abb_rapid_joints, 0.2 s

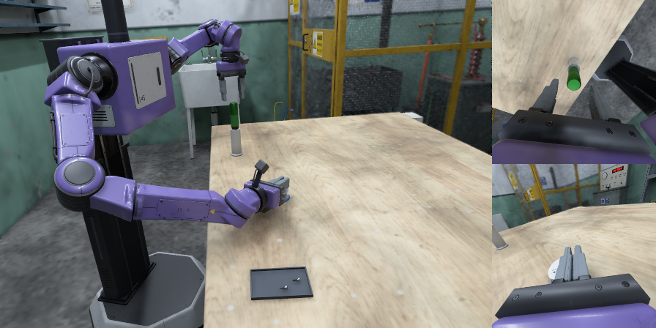R joints 29 48 127 85 143 44 -120, 562 -122 53, 40 91 -10, 92 -40 0, 6. L joints 136 69 60 139 -36 -105 -135, 334 213 227, 0 0 -100, -80 -60 0, 58. Torso joints 702. Camera 683 -969 469, -24 89 -38, 97 24 -5
T_ROB_R: MoveAbsJ [29.4,47.6,127.2,84.5,143.4,44.4,-119.7], vmax, fine, tool0;
T_ROB_R: g_MoveTo 6.0;
T_ROB_L: MoveAbsJ [136.3,68.6,59.6,139.0,-36.2,-105.3,-134.5], vmax, fine, tool0;
T_ROB_L: g_MoveTo 57.7;
Set_torso [702.5];

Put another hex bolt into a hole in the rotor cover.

T_ROB_R: MoveAbsJ [29.1,47.1,127.2,84.3,143.3,44.2,-120.1], vmax, fine, tool0;
T_ROB_R: g_MoveTo 0.3;
